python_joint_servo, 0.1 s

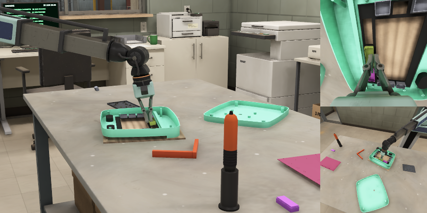R joints 36 79 148 148 -1 -70 -110, 678 -458 36, 12 -9 -99, -95 27 -14, 0. Torso joints 675. Base. Camera 70 -1980 473, 38 89 -23, 92 -40 -1
arm.servo_j([0.625, 1.379, 0.148, 0.148, -0.018, -1.224, -1.913])
arm.gripper.move(0.000)
torso.move(0.675)
base.move(0.000, 0.000, 0.000)

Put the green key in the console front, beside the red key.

arm.servo_j([0.625, 1.378, 0.147, 0.147, -0.018, -1.223, -1.913])
